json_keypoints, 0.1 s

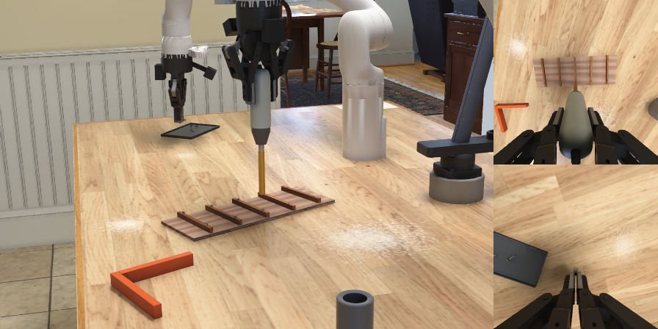R 447 -578 84, 2 -1 -100, 31 95 0, 2. L 382 16 235, 0 0 -100, -94 -35 0, 36. Camera 678 1230 450, -21 -94 -27, -97 22 -3
{"right": {"points": [444.4, -576.7, 204.5, 443.7, -588.3, 84.5, 450.4, -567.2, 84.5]}, "left": {"points": [381.8, 16.1, 354.9, 355.9, 6.1, 234.9, 408.1, 25.3, 234.9]}}

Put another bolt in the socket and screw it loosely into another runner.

{"right": {"points": [463.3, -537.0, 201.0, 442.5, -541.1, 82.4, 449.2, -520.9, 82.4]}, "left": {"points": [381.8, 16.3, 356.1, 360.5, 7.8, 236.1, 403.5, 23.7, 236.1]}}
